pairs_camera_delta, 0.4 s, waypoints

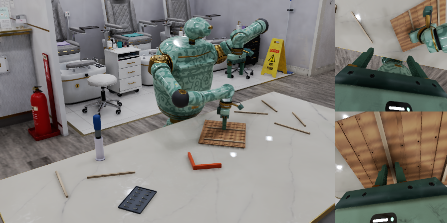R 321 86 1881, 0 93 37, -22 36 -91, 22. L 389 -214 1907, 0 92 38, -78 24 -58, 93. Base. Camera 816, 0 -93 -38

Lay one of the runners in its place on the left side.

R: position x=-11 y=-29 z=-22 rotation rx=+0.0 ry=-0.1 rz=+0.1 | L: position x=+75 y=+60 z=+5 rotation rx=-0.3 ry=-1.6 rz=-1.0 grip=-11
